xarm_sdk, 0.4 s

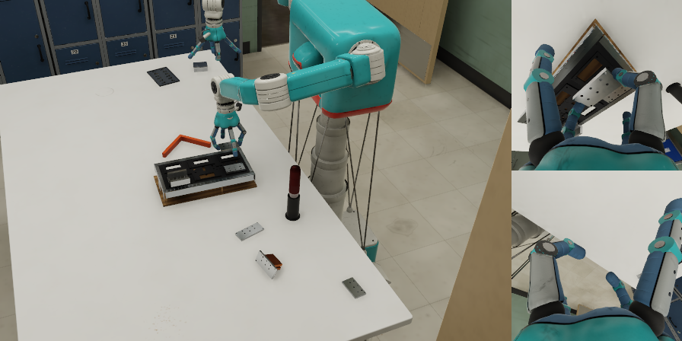R 380 -280 253, 0 0 -100, -1 -100 0, 44, tips 0 -29 111, 96 0 109, 0 29 111, -93 0 111. L 431 98 112, -1 17 -99, -100 -3 0, 59, tips 0 37 123, 76 0 122, 0 -36 123, -76 0 122. Base. Camera 817 1650 1233, -24 -76 -61, -96 29 1
right.set_servo_cartesian([379.8, -279.6, 253.2, -180.0, -0.2, -0.4])
right.set_gripper_position(296)
right.move_thumb(0.0, -28.6, 111.4)
right.move_index(96.2, 0.0, 108.6)
right.move_middle(0.0, 28.7, 111.5)
right.move_ring(-93.2, 0.0, 111.2)
left.set_servo_cartesian([431.4, 98.4, 111.7, 179.9, 9.7, -88.0])
left.set_gripper_position(400)
left.move_thumb(0.0, 36.7, 123.0)
left.move_index(75.7, 0.0, 121.9)
left.move_middle(0.0, -36.0, 122.8)
left.move_ring(-75.7, 0.0, 121.9)
base.move(0.0, 0.0, 0.0)

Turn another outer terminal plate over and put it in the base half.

right.set_servo_cartesian([379.8, -279.8, 253.2, -180.0, -0.2, -0.4])
right.set_gripper_position(295)
right.move_thumb(0.0, -28.4, 111.0)
right.move_index(95.7, 0.0, 108.8)
right.move_middle(0.0, 28.6, 111.6)
right.move_ring(-96.5, 0.0, 108.1)
left.set_servo_cartesian([434.1, 96.5, 93.3, 179.3, 12.2, -88.2])
left.set_gripper_position(301)
left.move_thumb(0.0, 17.3, 117.1)
left.move_index(75.6, 0.0, 122.0)
left.move_middle(0.0, -10.0, 113.9)
left.move_ring(-75.6, 0.0, 122.0)
